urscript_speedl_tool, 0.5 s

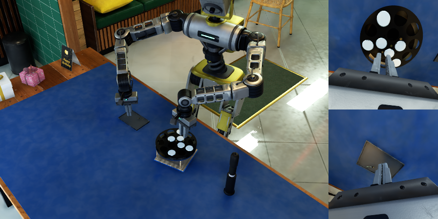R -196 1222 1457, 7 100 -3, -100 7 -3, 2. L 78 1147 1216, 0 100 -1, -65 0 76, 14. Base. Camera 1280, -1 64 77, 100 1 0

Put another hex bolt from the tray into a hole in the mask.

speedl(in_tool([0.077, -0.063, -0.027, 0.60, 0.13, 0.86]), a=5) # right
rq_move(255) # right
speedl(in_tool([0.021, 0.058, -0.052, 0.00, 0.00, 0.00]), a=5) # left
rq_move(218) # left
set_base([0.000, 0.000, 0.000])
